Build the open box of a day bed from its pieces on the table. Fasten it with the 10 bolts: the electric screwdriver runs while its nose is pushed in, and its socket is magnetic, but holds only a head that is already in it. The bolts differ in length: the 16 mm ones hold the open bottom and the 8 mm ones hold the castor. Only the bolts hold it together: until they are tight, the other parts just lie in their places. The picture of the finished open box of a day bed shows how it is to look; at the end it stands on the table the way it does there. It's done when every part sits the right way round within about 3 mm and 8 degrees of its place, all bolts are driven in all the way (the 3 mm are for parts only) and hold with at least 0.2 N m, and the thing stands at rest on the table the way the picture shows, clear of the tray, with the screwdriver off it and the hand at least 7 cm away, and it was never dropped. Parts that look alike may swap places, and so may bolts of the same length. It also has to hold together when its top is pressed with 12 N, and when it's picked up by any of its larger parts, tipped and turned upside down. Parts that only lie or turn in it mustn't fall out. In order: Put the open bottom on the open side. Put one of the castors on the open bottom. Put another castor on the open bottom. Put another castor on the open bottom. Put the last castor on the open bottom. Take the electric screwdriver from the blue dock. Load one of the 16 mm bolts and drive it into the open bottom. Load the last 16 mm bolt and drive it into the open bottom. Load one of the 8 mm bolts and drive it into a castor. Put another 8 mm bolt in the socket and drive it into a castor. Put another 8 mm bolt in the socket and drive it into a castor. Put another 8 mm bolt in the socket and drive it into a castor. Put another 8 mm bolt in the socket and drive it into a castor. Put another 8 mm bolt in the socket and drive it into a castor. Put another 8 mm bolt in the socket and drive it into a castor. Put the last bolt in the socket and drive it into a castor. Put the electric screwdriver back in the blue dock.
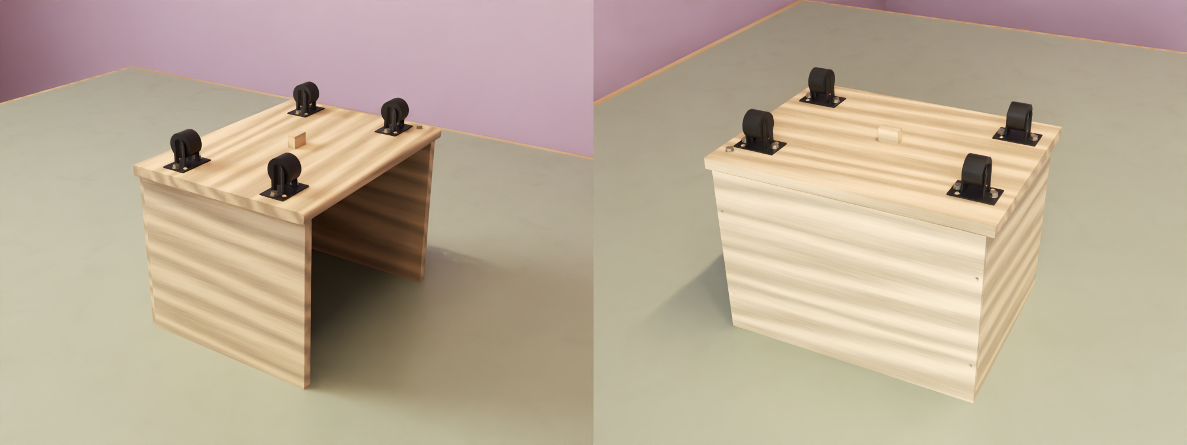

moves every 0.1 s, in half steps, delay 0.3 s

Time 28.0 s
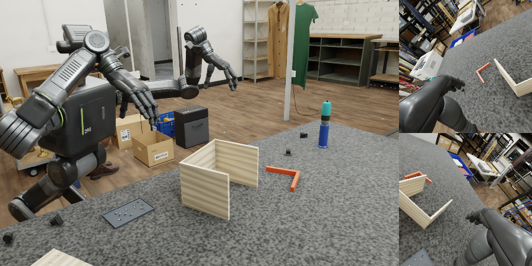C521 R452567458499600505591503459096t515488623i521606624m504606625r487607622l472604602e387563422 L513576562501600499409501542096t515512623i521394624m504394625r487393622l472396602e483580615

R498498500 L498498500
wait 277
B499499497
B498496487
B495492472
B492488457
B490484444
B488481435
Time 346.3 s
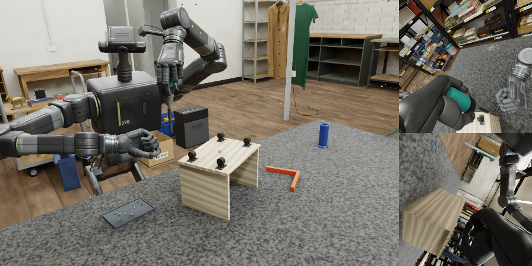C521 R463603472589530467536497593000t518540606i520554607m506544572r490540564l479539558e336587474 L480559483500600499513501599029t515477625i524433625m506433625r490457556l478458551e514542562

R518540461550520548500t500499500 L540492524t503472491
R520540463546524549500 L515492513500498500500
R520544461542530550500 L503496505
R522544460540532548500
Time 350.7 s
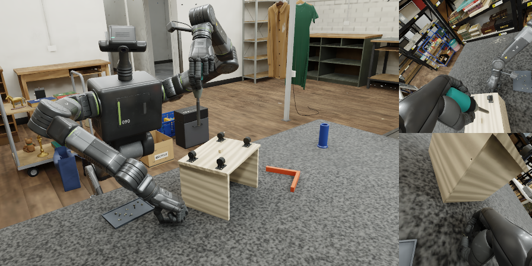C521 R471653448497600503599503517002t518535607i518559608m506544574r490540566l479539560e385568468 L500558493499600499509501600029t516477624i524433625m506433625r490457556l478458551e525545573

Lt503473492
R498500502
Rt500501500i500499500
Rt500505500i501495501
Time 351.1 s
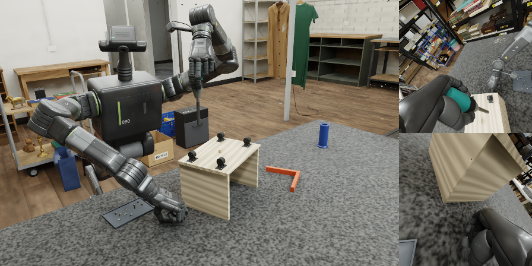C521 R471653448497600503599503517002t518535607i518559608m506544574r490540566l479539560e385568468 L500558493500600499509501600029t516477624i524433625m506433625r490457556l478458551e525545573

hold
Ri500495500
Rt500503500i500495500
R498502502500500500500t500503500
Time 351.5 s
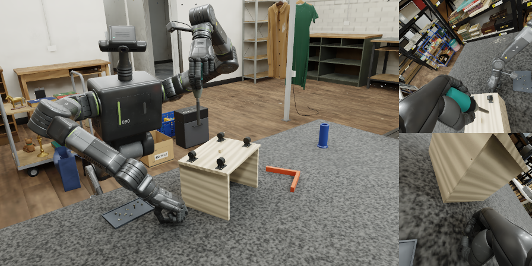C521 R471653448497600503599503517000t518536607i519558608m506544574r490540566l479539560e385568468 L500558494500600499509501600029t516477624i524433625m506433625r490457556l478458551e525545573

Rt500499499i500499499
Rt500502498i500498498m500500498r500500498l500500498
Rm500500497r500500497 L498496502
R498496502m500500497l501500497
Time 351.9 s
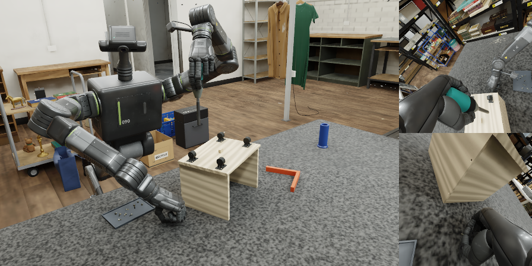C521 R472653448497600504599502517000t518540607i519553608m506543574r490540566l479539560e385568468 L500558494499600499509501600029t516477624i524433625m506433625r490457556l478458551e525545573

R497492503m500500497r500500497
R497484503i500497499m500500497r500500497l500500498
R498476502m500500497l500500498
R500476502m500500497r500501498
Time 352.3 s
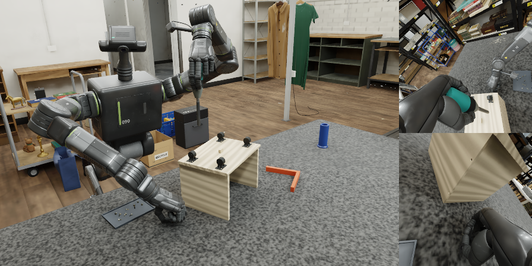C521 R471653448497600504599502517000t518540606i519553607m506544572r490540563l479539558e385569468 L500558494499600499509501600029t516477624i524433625m506433625r490457556l478458551e525545573

Rl500501498
hold
Rr499501499
R498498502
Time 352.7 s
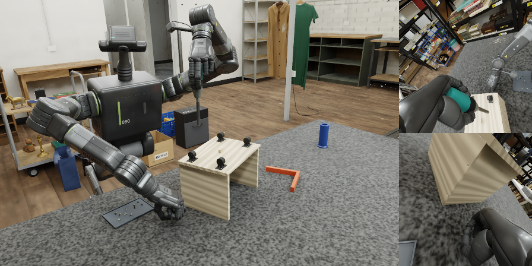C521 R471650448497600503599502517000t518540606i519552608m506544568r490540560l479539555e384566468 L500558494500600499509501600029t516477624i524433625m506433625r490457556l478458551e525545573

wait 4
Ri501497498
hold
hold
hold
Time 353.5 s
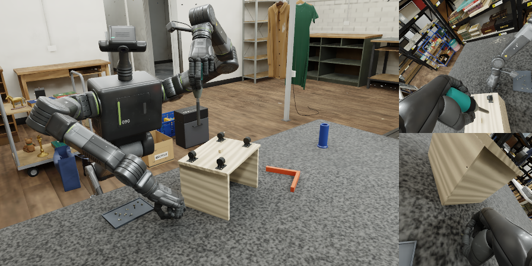C521 R471649448497600504599503517000t518540606i519552608m506544567r490542559l479540554e384566469 L500558494500600499509501600029t516477624i524433625m506433625r490457556l478458551e525545573

hold
hold
hold
Lt504473491
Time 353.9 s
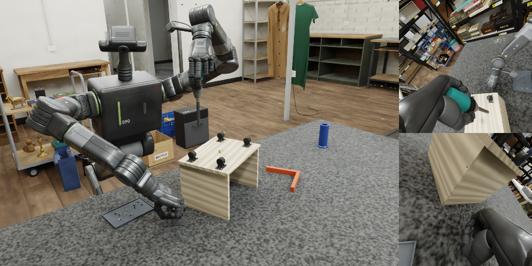C521 R471649448497600504599503517000t518540606i520552608m506544567r490542559l479540554e384566469 L500558494500600499509501600029t516477624i524433625m506433625r490457556l478458551e525545573

Rt501502499
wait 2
Lm500511495
Lt502473492
hold
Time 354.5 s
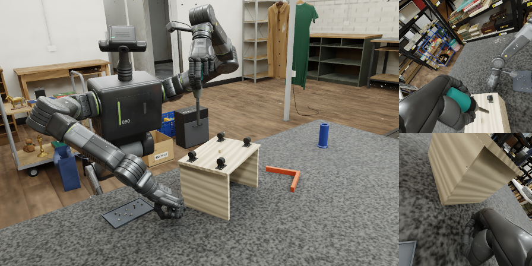C521 R471649448497600504599503517000t518540606i520552608m506544567r490542559l479540554e384566469 L500558494500600499509501600029t517477624i524433625m506433625r490457556l478458551e525545573

hold
Lm499511496
hold
hold
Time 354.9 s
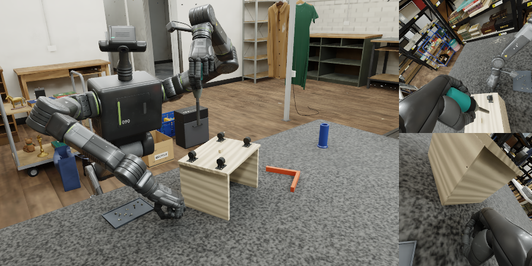C521 R471649448497600504599503517000t518540606i520552608m506544567r490542559l479540554e384566469 L500558494500600499509501600029t516477624i524433625m507433625r490457556l478458551e525545573

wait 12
Rt500501500 Lt502473492
R499490504500498498500 L494496499500506500500
R499474506499494496500 L477494489500518500500e488498482
R496448511498486490500t500502499i500497498 L455492473500536500500
R494418520495472479500 L429486459500556500500
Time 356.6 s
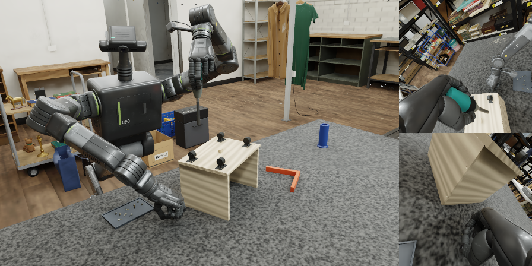C521 R471649448497600504599503517000t518540606i520552608m506544567r490542559l479540554e384566469 L500558494500600499509501600029t516477624i524433625m506433625r490457556l478458551e525545573

R488400527491462469500 L425488458500560500500
R484388528487454462500 L447490473500540500500
R482384531482454457500
R483384535475454452500 L501494506498502500500
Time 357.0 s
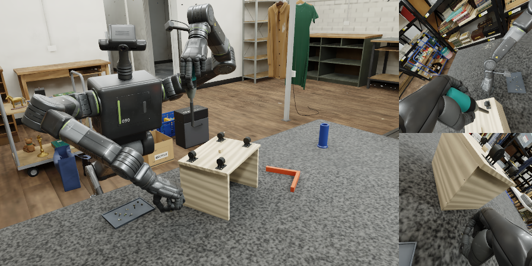C521 R471641450503600502597497526000t518539606i519552608m506544567r490542559l479540554e379564468 L494557488499600499530501595029t516477624i524433625m506433625r490457556l478458551e521544567

R486394538471458451500
R486416536464462449500
R484442537459466448500 L491496498500506500500
R482464539455470447500 L473492488500518500500
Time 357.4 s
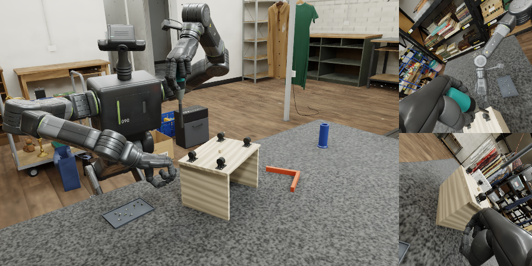C521 R470620455530595495581477554000t518539606i519552608m506544567r490542559l479540554e363566468 L488556483499600499546501589029t516477624i524433625m506433625r490457556l478458551e516545561

R483476541451474447500 L457490481500532500500
R486486538447480448500 L450488479500538500500
R488488538444484451500 L450492479500538500500
R490486537443486456500 L454496480500534500500
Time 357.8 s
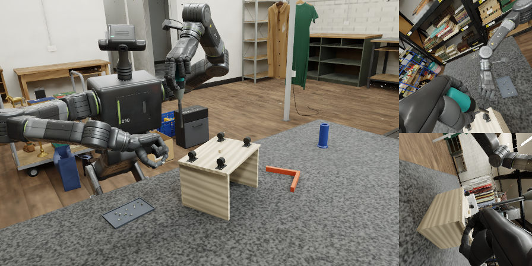C521 R468605461563576483556471578000t518539606i519552608m506544567r490542559l479540554e350574470 L486556482499600499550502586029t516477624i524433625m506433625r490457556l478458551e514545559

R491482535448490461500 L459498483500532500500
R495478524463494473500 L461498482498530500500e432484472
R497478515478496484500 L466502485498528500500
L479510490
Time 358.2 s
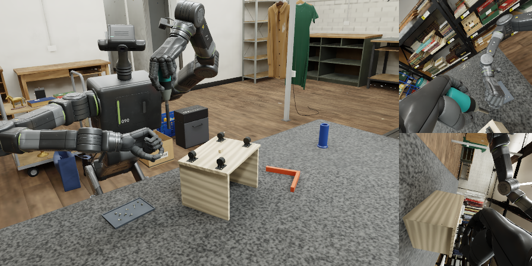C521 R466601468585543470539487591000t518539606i519552608m506544567r490542559l479540554e341584473 L477555476498600499570501571029t516477624i524433625m506433625r490457556l478458551e503544551

L492518500500508500500e500504498
L499524504
L499522506
L497518505e513506503
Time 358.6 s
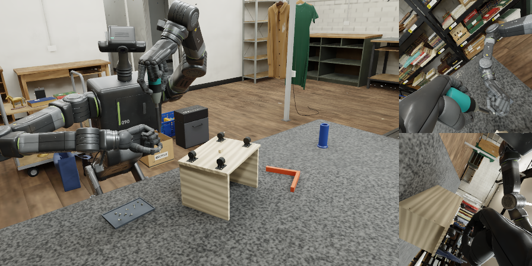C521 R465597471591526466535499594000t518539606i519552608m506544567r490542559l479540554e338588474 L471556471498600499581502558029t516477624i524433625m506433625r490457556l478458551e493543546

L497512503
L498510502
L501506504e505498503
hold
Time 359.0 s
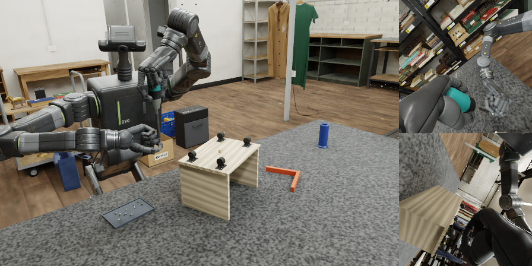C521 R466597472591526467535499594000t518539606i519552608m506544567r490542559l479540554e338588474 L471561471498600499582502557029t516477624i524433625m506433625r490457556l478458551e497544547

hold
hold
L499496504500502500500
L499496504
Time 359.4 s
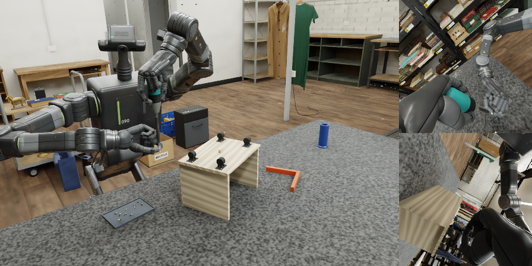C521 R465597471591526467535499594000t518539606i519552608m506544567r490542559l479540554e338588474 L471563471498600499582502558029t516477624i524433625m506433625r490457556l478458551e499544548

hold
hold
hold
L501496504
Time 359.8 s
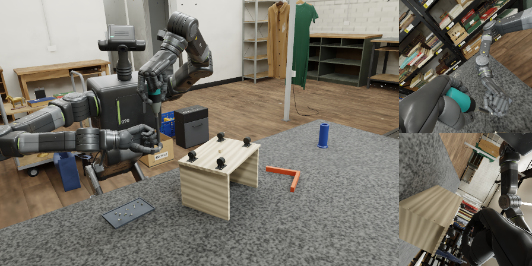C521 R465597471591526467535499594000t518539606i519552608m506544567r490542559l479540554e338588474 L471563471498600500582502557029t516477624i524433625m506433625r490457556l478458551e499544548

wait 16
L499498504
L499504504
L497510505
L497514507
L499512506
L501506506
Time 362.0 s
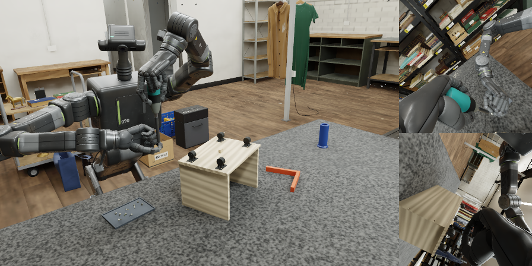C521 R465597471591526467535499594000t518539606i519552608m506544567r490542559l479540554e338588474 L470564471498600500582502557029t516477624i524433625m506433625r490457556l478458551e499544548

hold
hold
hold
hold
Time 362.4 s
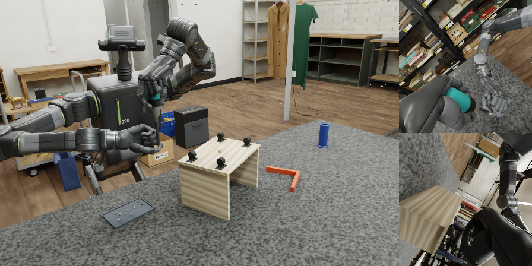C521 R465597471591526467535499594000t518539606i519552608m506544567r490542559l479540554e338588474 L470567471498600500582502557029t516477624i524433625m506433625r490457556l478458551e502546549

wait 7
Rt501505498i501495497
Rt501510495i502491494 L500496508
Rt502514492i503487491m500501498r500500499l500501499 L503498512
Rt502514491r500501498l500501498 L503500514
R501496504i503486490m500501497 L503502514
Rr500501498 L502502510
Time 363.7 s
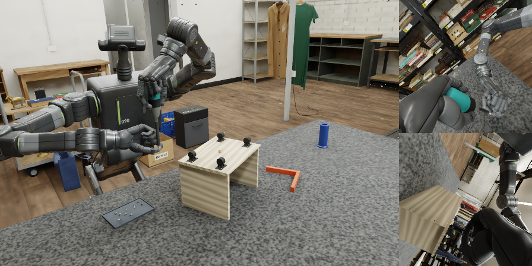C521 R465597471591526467535499594000t518540607i519552608m506544567r490542559l479540554e338588474 L470567471498600500582502557029t516477624i524433625m506433625r490457556l478458551e502546549

L501502506
Rm500500499l500500499 L500502502
L500502502
L498502502
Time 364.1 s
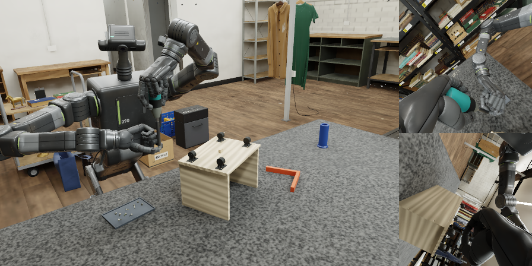C521 R465597471591526467535499594000t518540607i519552608m506545564r490543557l478541552e338588474 L471568473498600499582502557029t516477624i524433625m506433625r490457556l478458551e504547550

L498502502
L500502502
L500504502
L501494504
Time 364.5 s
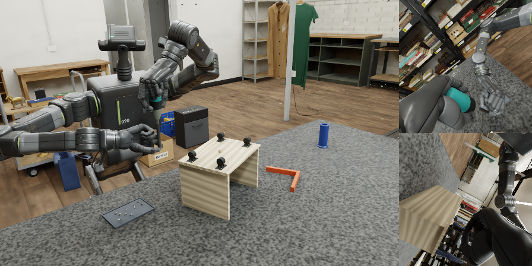C521 R465597471591526467535499594000t518540607i519552608m506545563r490543556l478541551e338588474 L471569472498600500582502557029t516477624i524433625m506433625r490457556l478458551e505548550

hold
hold
hold
hold
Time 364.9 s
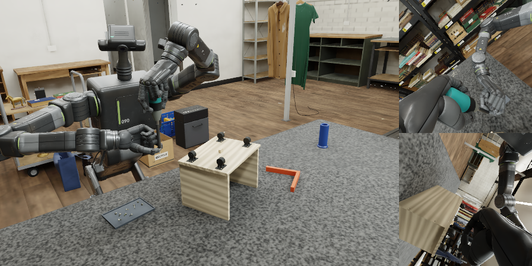C521 R465597471591526467535499594000t520540607i519552608m506545563r490543556l478541551e338588474 L471570472498600500582502557029t516477624i524434625m506433625r490457556l478458551e505548550

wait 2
L501498504
Rt500514491 L501502504
L501502504498492500500
L501502504498476500500
L501500504500464500500
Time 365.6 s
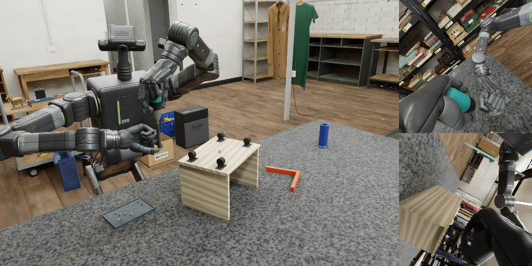C521 R465597471591526467535499594000t519540607i519552608m506545563r490543556l478541551e338588474 L471569472498600500582502557029t516477624i524434625m506433625r490457556l478458551e505548550

L501498504500458500500
L501498504500458500500
Rt499513492i502488491 L501498504500458500500
Rt499512493i502489492 L500498502500458500500e505474521
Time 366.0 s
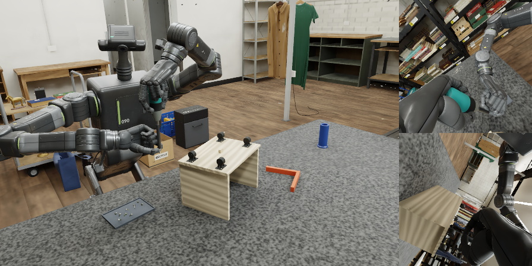C521 R465597471591526467535499594000t520540607i519551608m506545563r490543556l478541551e338588474 L471570473498600499574502567029t515477624i524434625m506433625r490457556l478458551e508547552

Rt499511494m500500501 L500498502498458500500
Rt498507496i501492495r500500501l501500501 L501496504498458500500
Rt500507496i501494497m500499502r500499502l501500502 L501496504500458500500
Ri501493496m500499502l501499502 L501496504500458500500
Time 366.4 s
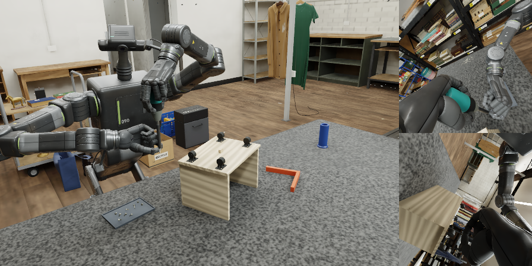C521 R465597471591526467535499594000t519540607i520551608m506545563r490543556l478541551e338588474 L470570475499600499553501585029t515477624i524434625m506433625r490457556l478458551e510544556

Rt500509495m500500502 L498496502500458500500
Ri500492495 L499496504500458500500e480470513
Rt501510494 L501496504500458500500
Rt501511493i502491494 L501496504500458500500
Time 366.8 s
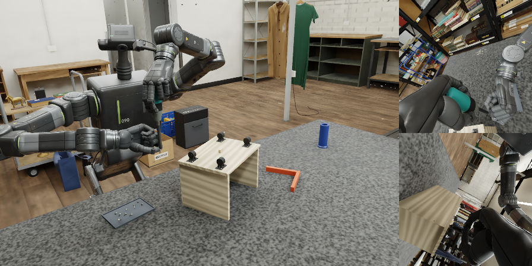C521 R465597471591526467535499594000t519541606i521550607m506544565r490542558l479541553e338588474 L469570476499600499527501596029t515477624i524434625m506433625r490457556l478458551e509539559

R500496502 L501496504498458500500
Rt501512493i502490494m500500499l500501500 L499496504498466500500
Ri502490493r500501499l500501499 L499494504500482500500t504473492
Rm500500499 L499490504
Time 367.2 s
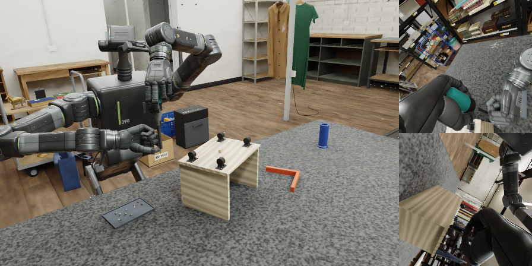C521 R465597471591526467535499594000t518541606i519550607m506544566r490542558l479540553e338588474 L468570477500600499499501600029t515477624i524434625m506433625r490457556l478458551e506533561

Ri502490493 L501492504
Rt501512492i502489493
hold
hold
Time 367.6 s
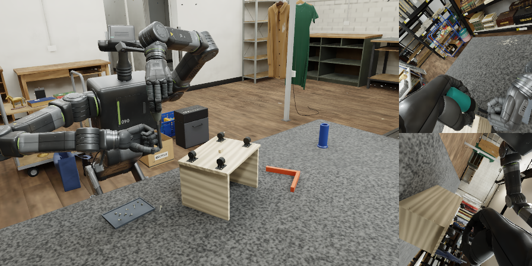C521 R465597471591526467535499594000t518542607i520550608m506544565r490543558l478541552e338588474 L467570478500600499484501599029t515477624i524434625m506433625r490457556l478458551e503530562

hold
Rt501512493i502490493
hold
hold
